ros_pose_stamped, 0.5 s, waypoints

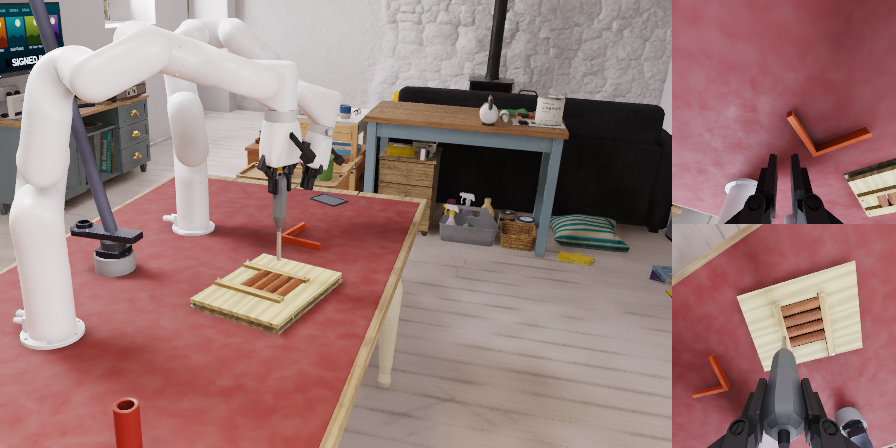R 428 56 268, -1 0 -100, -47 -88 0, 33. L 379 468 149, -18 -18 -97, 72 -69 0, 13. Camera 899 -1329 713, -22 91 -35, 97 25 4
right_pose: {position: {x: 0.4279, y: 0.0561, z: 0.2682}, orientation: {x: -0.970, y: 0.243, z: 0.003, w: 0.000}}
right_gripper: {position: 0.0331}
left_pose: {position: {x: 0.3786, y: 0.4683, z: 0.1493}, orientation: {x: 0.912, y: 0.388, z: -0.120, w: 0.050}}
left_gripper: {position: 0.0133}

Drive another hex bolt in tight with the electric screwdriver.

right_pose: {position: {x: 0.3348, y: 0.0770, z: 0.2618}, orientation: {x: -0.993, y: 0.121, z: 0.001, w: 0.001}}
right_gripper: {position: 0.0200}
left_pose: {position: {x: 0.3785, y: 0.4683, z: 0.1494}, orientation: {x: 0.912, y: 0.388, z: -0.119, w: 0.050}}
